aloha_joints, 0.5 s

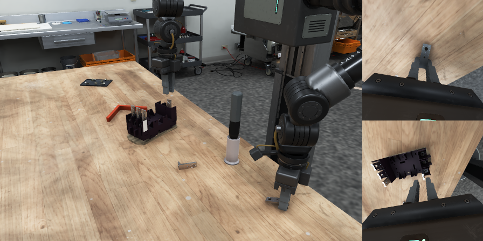R joints 95 2 -110 91 -69 5 64, 496 -20 160, 0 1 -100, -91 -42 0, 18. L joints 81 65 -122 98 -50 -9 -112, 397 496 15, -1 0 -100, -80 -60 0, 17. Torso joints 772. Base. Camera 878 925 540, -37 -82 -44, -91 42 -1
[1.417, 1.135, -2.138, 1.716, -0.879, -0.158, -1.959, 0.16, 1.662, 0.029, -1.920, 1.585, -1.208, 0.088, 1.122, 0.16, 0.772, 0.000, 0.000, 0.000]

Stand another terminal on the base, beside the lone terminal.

[1.497, 1.115, -2.083, 1.716, -0.984, 0.011, -1.948, 0.00, 1.626, 0.105, -1.863, 1.465, -1.062, 0.290, 0.760, 0.20, 0.772, 0.000, 0.000, 0.000]
